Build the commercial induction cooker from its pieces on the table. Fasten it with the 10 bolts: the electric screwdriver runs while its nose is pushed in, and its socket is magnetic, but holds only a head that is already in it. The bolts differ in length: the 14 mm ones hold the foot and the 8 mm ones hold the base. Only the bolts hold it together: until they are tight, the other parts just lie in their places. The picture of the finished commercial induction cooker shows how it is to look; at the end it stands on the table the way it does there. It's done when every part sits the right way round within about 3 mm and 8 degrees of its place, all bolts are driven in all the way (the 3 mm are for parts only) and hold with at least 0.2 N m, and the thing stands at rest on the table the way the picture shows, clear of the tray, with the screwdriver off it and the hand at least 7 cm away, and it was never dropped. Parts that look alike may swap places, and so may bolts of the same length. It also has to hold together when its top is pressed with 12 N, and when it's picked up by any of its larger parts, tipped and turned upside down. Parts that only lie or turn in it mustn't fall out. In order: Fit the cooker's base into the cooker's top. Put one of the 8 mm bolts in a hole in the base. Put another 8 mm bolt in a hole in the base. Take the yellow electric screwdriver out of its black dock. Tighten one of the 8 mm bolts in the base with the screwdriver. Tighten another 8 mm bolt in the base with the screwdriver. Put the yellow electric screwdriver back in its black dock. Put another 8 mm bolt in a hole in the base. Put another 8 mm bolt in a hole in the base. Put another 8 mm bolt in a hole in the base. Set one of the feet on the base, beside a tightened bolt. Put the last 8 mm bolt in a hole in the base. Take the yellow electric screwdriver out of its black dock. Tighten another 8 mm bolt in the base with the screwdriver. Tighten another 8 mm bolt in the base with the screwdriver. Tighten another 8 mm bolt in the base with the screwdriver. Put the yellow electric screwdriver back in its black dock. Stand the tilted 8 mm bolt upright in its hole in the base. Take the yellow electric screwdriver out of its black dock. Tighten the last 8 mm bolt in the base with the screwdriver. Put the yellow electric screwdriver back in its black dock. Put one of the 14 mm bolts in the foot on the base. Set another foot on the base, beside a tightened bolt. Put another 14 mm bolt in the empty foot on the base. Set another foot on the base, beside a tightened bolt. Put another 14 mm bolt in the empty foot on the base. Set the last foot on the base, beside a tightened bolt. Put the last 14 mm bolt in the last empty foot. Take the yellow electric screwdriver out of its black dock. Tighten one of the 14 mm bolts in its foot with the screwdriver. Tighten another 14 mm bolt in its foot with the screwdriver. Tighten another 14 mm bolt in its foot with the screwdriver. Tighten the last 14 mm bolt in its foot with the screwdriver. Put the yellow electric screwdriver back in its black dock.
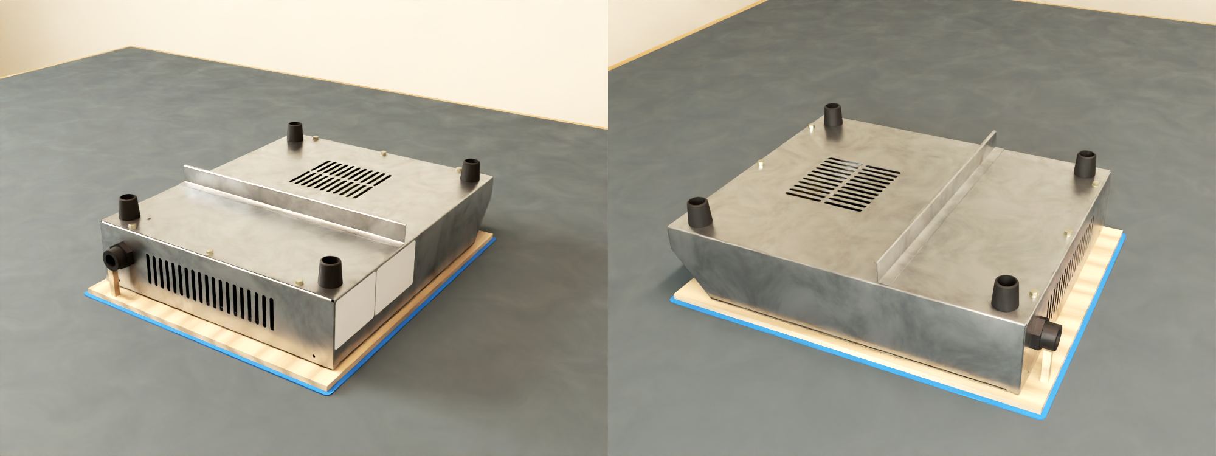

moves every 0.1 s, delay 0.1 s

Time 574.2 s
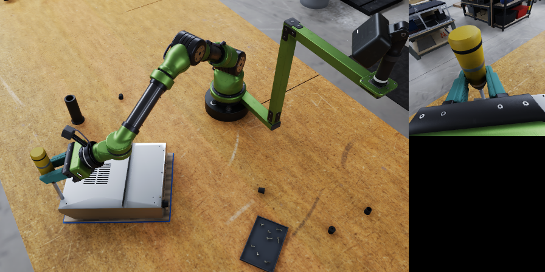C549 R398696392409540493492499600036e492642454

hold
hold
hold
hold
hold
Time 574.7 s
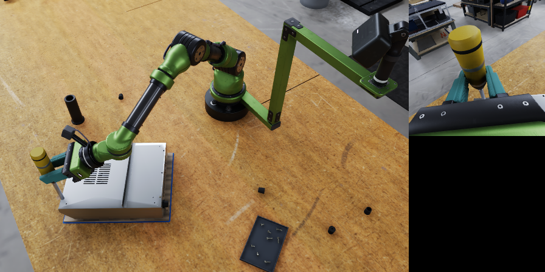C549 R398696392409540493492499600036e492642454

hold
hold
hold
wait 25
R500502500
R500499500
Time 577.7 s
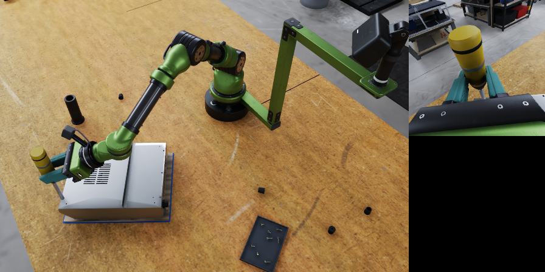C549 R398696392409540493492499600036e492642454

R500494501
R500490501
R501484500
R504485500
R509488499500499500500
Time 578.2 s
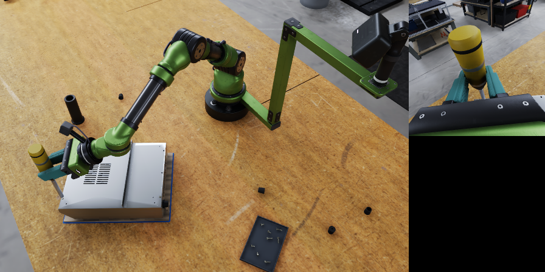C549 R398692392409541493492499600036e492641455

R515491498500498500500
R524493498500498500500
R532495498500498500500
R539495498500497500500
R544494499500496500500
